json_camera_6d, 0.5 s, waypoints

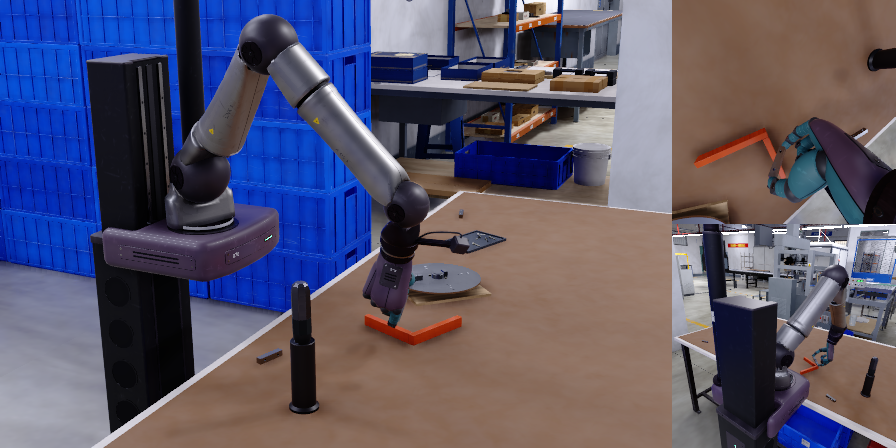R 114 148 1621, 11 37 92, -34 89 -31, 30, tips 16 16 124, 15 78 125, 6 45 63, -10 43 56, -22 42 51. Base. Camera 682, -1 -96 -29
{"arm": {"position": [0.114, 0.148, 1.621], "rotation": [0.933, 0.283, -0.225, -0.343, 0.887, -0.309], "gripper": 0.030, "thumb": [0.016, 0.016, 0.124], "index": [0.015, 0.078, 0.125], "middle": [0.006, 0.045, 0.063], "ring": [-0.010, 0.043, 0.056], "little": [-0.022, 0.042, 0.051]}, "base": [0.000, 0.000, 0.000]}

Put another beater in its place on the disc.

{"arm": {"position": [0.166, 0.117, 1.710], "rotation": [0.888, -0.353, -0.296, 0.192, 0.868, -0.459], "gripper": 0.015, "thumb": [0.016, 0.031, 0.122], "index": [0.016, 0.063, 0.123], "middle": [0.006, 0.044, 0.063], "ring": [-0.010, 0.042, 0.056], "little": [-0.021, 0.041, 0.051]}, "base": [0.000, 0.000, 0.000]}
